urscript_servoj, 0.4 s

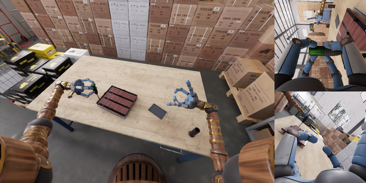R joints 106 25 -90 102 125 -79 9, 567 -270 259, 34 92 19, 94 -34 0, 29, tips 0 -24 163, 146 0 157, 0 24 163, -146 0 157. L joints 58 50 -63 52 131 -108 -51, 665 368 215, -8 -100 0, -73 6 -68, 38, tips 0 31 176, 30 2 176, -1 -27 176, -28 -2 176. Torso joints 356. Base. Head 0 50. Camera 112 1 836, 64 0 -77, 0 -100 0
servoj([1.8525, 0.4319, -1.5676, 1.7795, 2.1739, -1.3852, 0.1594]) # right
rq_move(217) # right
set_thumb([0.000, -0.024, 0.163]) # right
set_index([0.146, 0.000, 0.157]) # right
set_middle([0.000, 0.024, 0.163]) # right
set_ring([-0.146, 0.000, 0.157]) # right
servoj([1.0200, 0.8720, -1.0918, 0.9021, 2.2816, -1.8871, -0.8824]) # left
rq_move(205) # left
set_thumb([0.000, 0.031, 0.176]) # left
set_index([0.030, 0.002, 0.176]) # left
set_middle([-0.001, -0.027, 0.176]) # left
set_ring([-0.028, -0.002, 0.176]) # left
set_torso([0.356])
set_base([0.000, 0.000, 0.0000])
set_head([0.0006, 0.8736])

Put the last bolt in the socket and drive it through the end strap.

servoj([1.8529, 0.4315, -1.5679, 1.7786, 2.1740, -1.3861, 0.1580]) # right
set_index([0.145, 0.000, 0.158]) # right
set_ring([-0.146, 0.000, 0.158]) # right
servoj([1.0357, 0.8752, -1.1200, 0.9173, 2.3000, -1.8756, -0.8852]) # left
rq_move(225) # left
set_thumb([-0.003, 0.010, 0.166]) # left
set_index([0.000, -0.018, 0.158]) # left
set_middle([0.018, 0.004, 0.155]) # left
set_ring([0.001, 0.017, 0.158]) # left
set_base([0.000, 0.000, -0.0004])
set_head([-0.0022, 0.8755])
